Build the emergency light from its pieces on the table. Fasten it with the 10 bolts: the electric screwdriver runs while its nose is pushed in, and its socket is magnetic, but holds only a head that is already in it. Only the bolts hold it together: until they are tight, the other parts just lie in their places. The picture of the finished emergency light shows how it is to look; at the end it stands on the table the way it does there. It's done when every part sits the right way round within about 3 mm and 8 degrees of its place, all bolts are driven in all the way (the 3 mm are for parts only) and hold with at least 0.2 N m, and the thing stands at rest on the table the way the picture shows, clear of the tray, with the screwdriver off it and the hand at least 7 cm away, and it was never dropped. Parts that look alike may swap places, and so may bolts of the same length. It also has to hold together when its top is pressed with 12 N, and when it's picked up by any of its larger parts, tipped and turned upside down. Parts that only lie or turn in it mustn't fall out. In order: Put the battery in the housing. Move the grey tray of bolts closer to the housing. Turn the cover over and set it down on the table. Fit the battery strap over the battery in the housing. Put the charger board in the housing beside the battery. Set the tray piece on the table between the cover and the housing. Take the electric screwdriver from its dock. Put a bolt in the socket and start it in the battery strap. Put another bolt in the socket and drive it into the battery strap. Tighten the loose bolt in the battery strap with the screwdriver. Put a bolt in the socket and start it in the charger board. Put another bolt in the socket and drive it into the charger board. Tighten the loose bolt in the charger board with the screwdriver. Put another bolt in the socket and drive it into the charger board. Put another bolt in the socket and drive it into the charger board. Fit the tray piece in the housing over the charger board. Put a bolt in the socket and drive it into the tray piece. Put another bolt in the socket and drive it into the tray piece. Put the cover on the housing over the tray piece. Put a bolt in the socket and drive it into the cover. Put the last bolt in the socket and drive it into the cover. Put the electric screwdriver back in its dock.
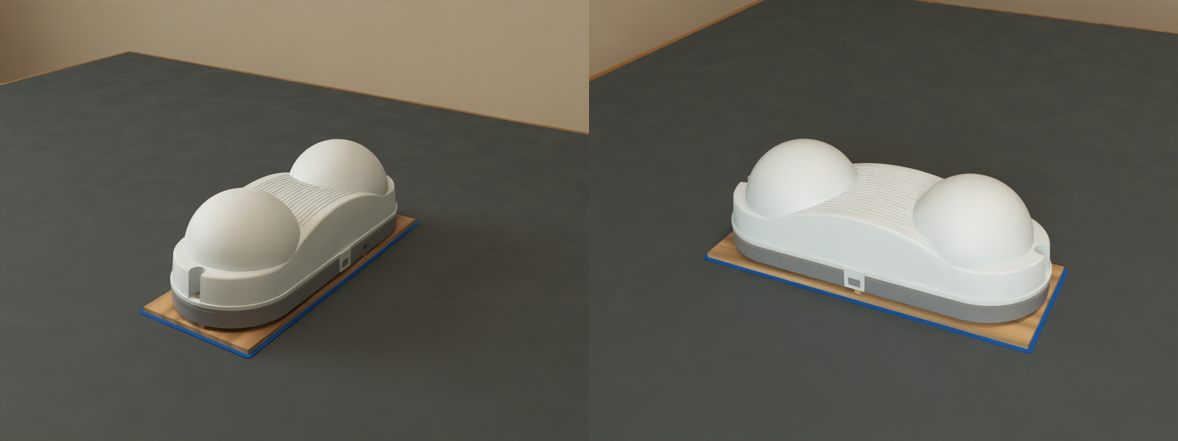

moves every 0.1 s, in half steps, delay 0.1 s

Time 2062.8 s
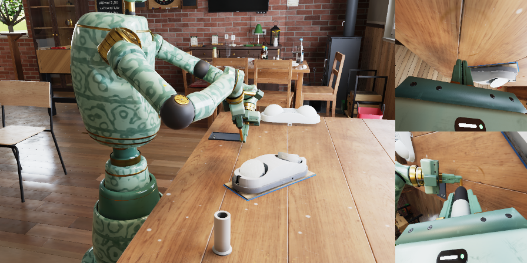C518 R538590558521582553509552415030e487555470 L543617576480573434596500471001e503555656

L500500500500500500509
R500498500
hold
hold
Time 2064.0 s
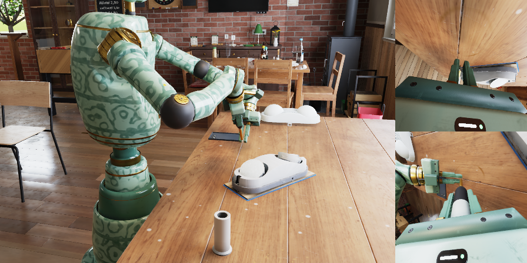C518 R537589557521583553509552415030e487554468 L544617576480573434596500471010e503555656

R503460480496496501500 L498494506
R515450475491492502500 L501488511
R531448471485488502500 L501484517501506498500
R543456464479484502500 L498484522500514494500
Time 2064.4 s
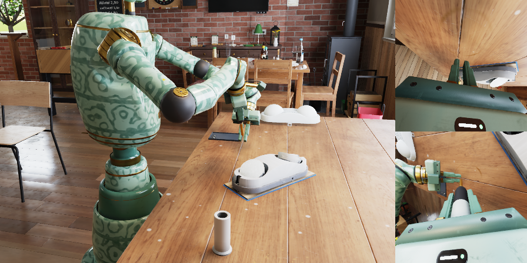C518 R539582553519584551511549414030e489549467 L544616578480573434596500471010e503554657

R551468458475480501500 L493490525498522491500
R557482454473478501500 L487496525499528489500
R557488452470478502500 L485500525499532487500
R555490451470478502500 L485502523500534485500
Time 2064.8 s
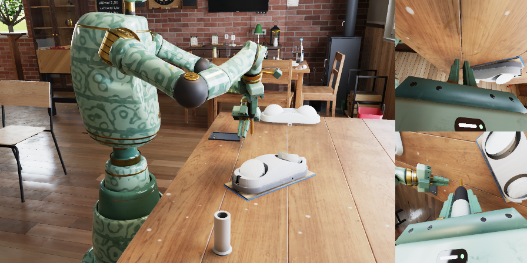C518 R549575544511592537523534409030e497540471 L543614583475574437590494457010e502553660

R558488450470478502500 L485504523500534485500
R558488450470478502500e535476545 L485504523499534487500
R559492452471478500500 L487502525499534487500
R559500452471478500500 L487500523499534487500
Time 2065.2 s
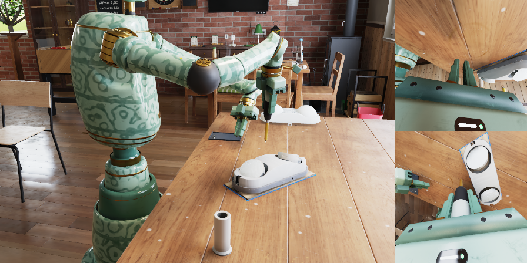C518 R562573533504598518537515408030e505533480 L540615587468577444576485436010e502553661

R554510457473480501500 L485500523500534485500
R546522463477484500500 L485502525500534485500
R528524475485490500500 L485502525499532487500
R510520486 L485502525499532487500
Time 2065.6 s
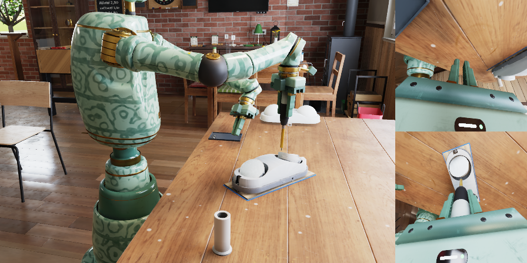C518 R573575524501600500550499413030e511531490 L537615593463580452555478420010e502552662

R502510494496498499500 L485502525499534487500
L485502525500534485500
L487502525500532485500
L487502525499534487500
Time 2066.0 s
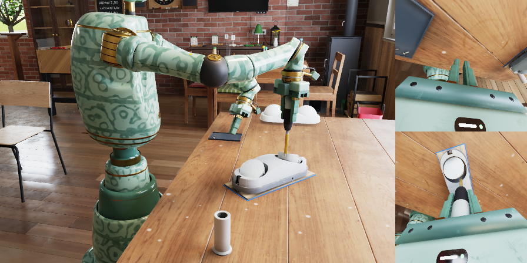C518 R575578522501600496552496415030e512532492 L534616598461584462528472408010e501552665

L487502523499534487500
L489500524499532487500
L489500526499532487500
L489500526497534487500
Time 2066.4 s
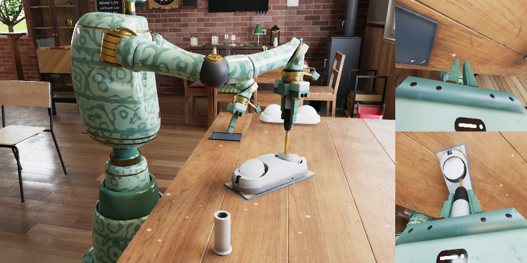C518 R575578522501600496552496415030e512532492 L533616603461587470505470405010e501552667

L489502524498534485500
L487502523500534485500
L487502523499532487500
L491502524499532487500
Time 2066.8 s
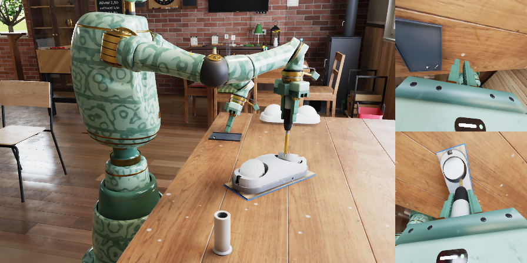C518 R575579522501600496552496415030e512532492 L530617608465591480475470408010e498552672

L492502523500534485500
L491502524500534485520
L489502524499532487500
L489502524499532487500
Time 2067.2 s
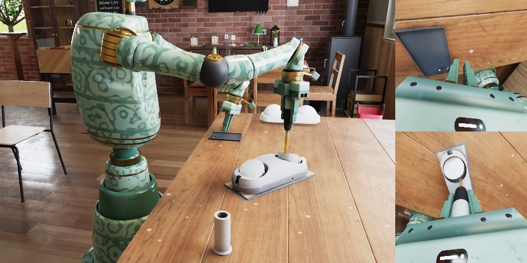C518 R575579522501600496552496415030e512532492 L528617613470594486453473416028e497552675

L489502524499532487500
L491500524500532485500
L489500524500534485500
L489500524499534487500
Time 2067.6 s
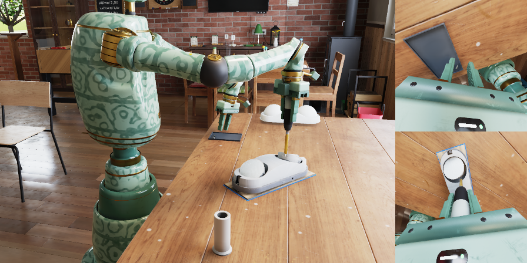C518 R575579522501600496552496415030e512532492 L526618618477597492431478430030e494552680

L488502521499534487500
L490502522500532485500
L490502522500532485500
L490500520497532487500
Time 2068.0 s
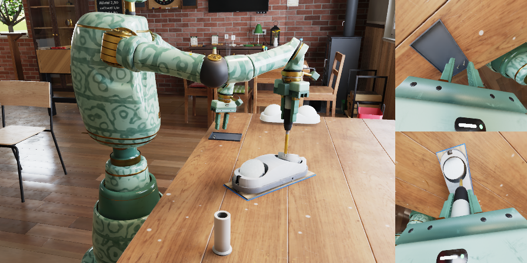C518 R575579522501600496552496415030e512532492 L524618623488599497413488453030e488553686

L490500520499532487500
L492502523499532487500
L493502519499528489500
L494500513500520492500
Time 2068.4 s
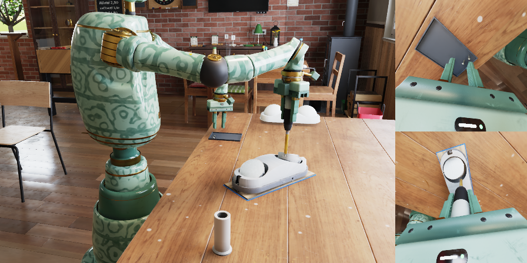C518 R575579522501600496552496415030e512532492 L522619627496600498403496475030e483553691

L496500505500510494500
hold
L499500502500500500500
hold
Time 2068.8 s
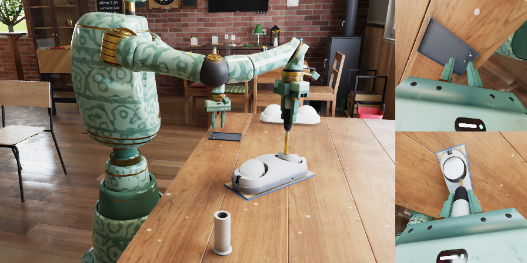C518 R575578522501600496552496415030e512532492 L521619628500600497402499482030e482553692

L498498499
hold
hold
hold
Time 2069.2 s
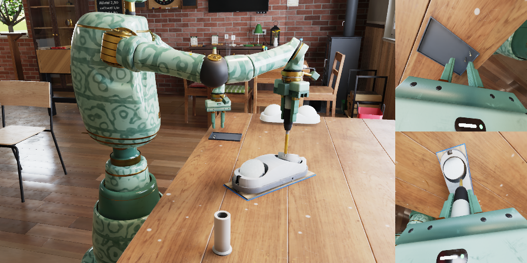C518 R575578522501600496552496415030e512532492 L521619628499600498402499482030e482553692

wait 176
R498498499
R498504499
R498510499
R498516499
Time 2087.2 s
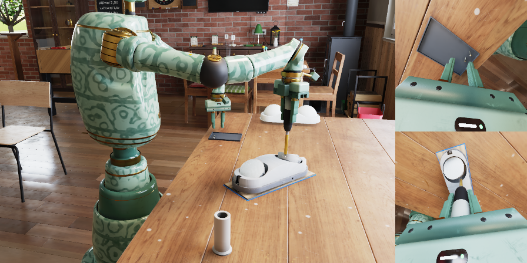C518 R575579522501600496552496415030e512532492 L521619628499600498402499482030e482553692

R498518499
R498516499
R498512499
R498508499
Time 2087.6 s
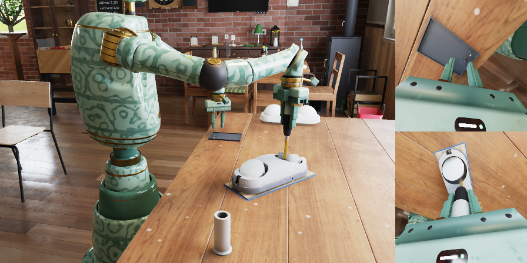C518 R575584522501600496552496415030e511535492 L521619628499600498402499482030e482553692

R498504499
R498500499
hold
hold
hold
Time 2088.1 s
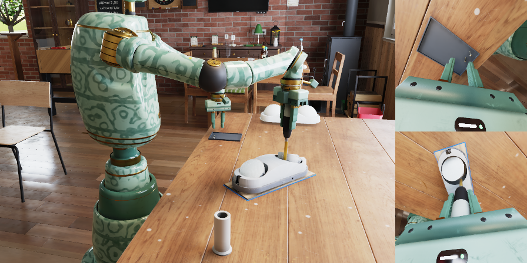C518 R574585522501600496552496415030e511535492 L521619628499600498402499482030e482553692

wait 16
L500500500500500500482
R500504500 L497504503500506500500
R500512500 L492510506502514501500
R498520499 L487520509504524501500
R496526499 L487528511504530499500
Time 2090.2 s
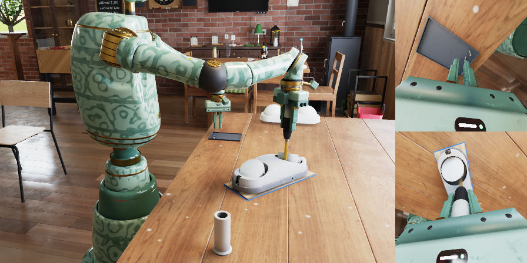C518 R575587522501600496552496415030e511537492 L520621629499600499401499489012e482554692

R496526499 L487530511502530499500
R498520499 L485530510502526501500
R498514499 L490524506502516501500
R498508499 L496520501502508499500
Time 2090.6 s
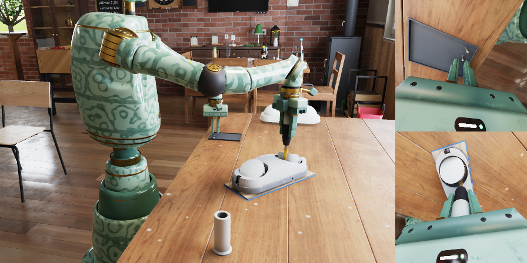C518 R574592521501600496552496415030e510539493 L518626631499600501400499508012e480556692

R500502500 L498514499
R500500500 L498508499500500500500
hold
R499498502
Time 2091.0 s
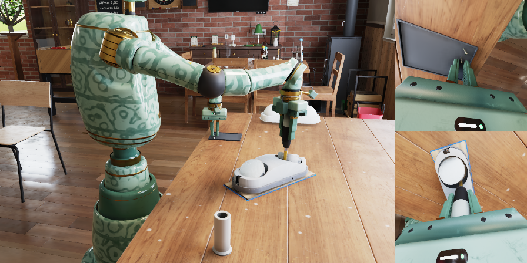C518 R574594521501600496552496415030e510540493 L517630631499600502401499511012e479557691

hold
hold
R498498499
hold
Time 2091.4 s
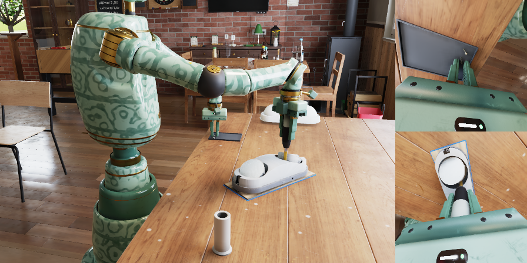C518 R574594522501600496552496415030e510540493 L517630631499600502401499511012e479557691

hold
hold
R499500502
hold
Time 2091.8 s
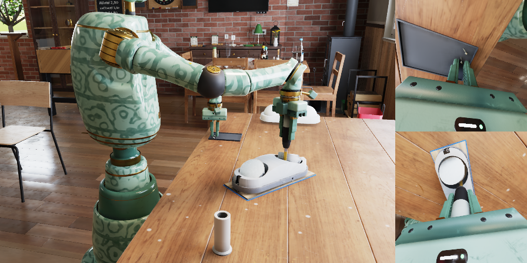C518 R574594521501600496552496415030e510540493 L517630631499600502401499511012e479557691

hold
R498496499
hold
hold
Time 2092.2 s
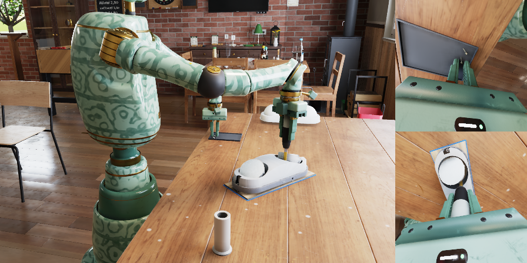C518 R574594521501600496552496415030e510540493 L517630631499600502401499511012e479557691

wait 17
R498498501
R498500501
R498502499
R498502499
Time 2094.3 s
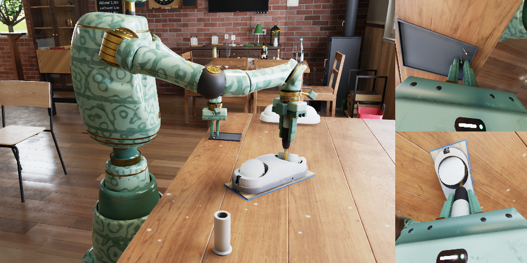C518 R574595521501600496552495415030e510540493 L517630631499600502401499511012e479557691

hold
hold
R500498500
hold
R499498502
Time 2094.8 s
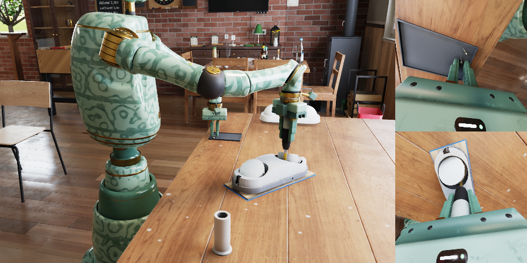C518 R574595521501600496552496415030e510541493 L517630631499600502401499511012e479557691

R498498501
hold
R496498501
R496498499
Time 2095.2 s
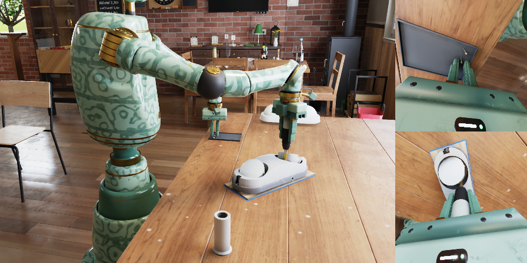C518 R574595521501600495552495415030e510541493 L517630631499600502401499511012e479557691

hold
hold
hold
R500498500
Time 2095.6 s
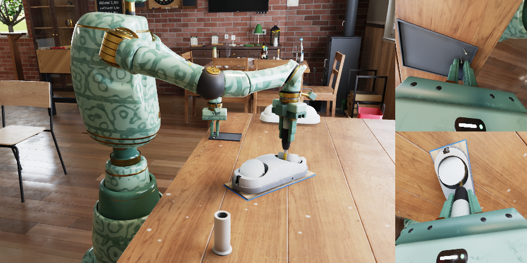C518 R574595521502600496552496415030e510541493 L517630631499600502401499511012e479557691

R500500500
hold
hold
hold
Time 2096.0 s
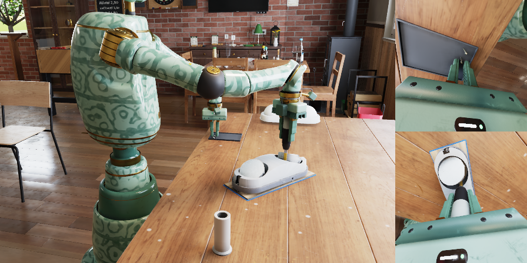C518 R574595521501600496552496415030e510541493 L517630631499600502401499511012e479557691

hold
hold
hold
hold
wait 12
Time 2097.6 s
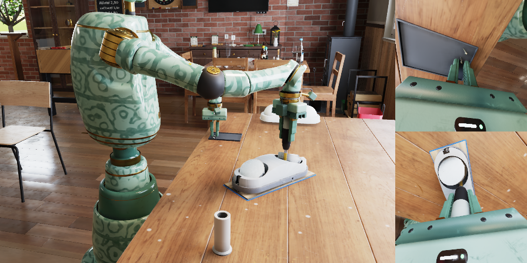C518 R574595521501600496552496415030e510541493 L517630631499600502401499511012e479557691

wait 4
R498502501
R498504501
R498508501 L500498500500500500494
R498510499
R500510500 L500500500
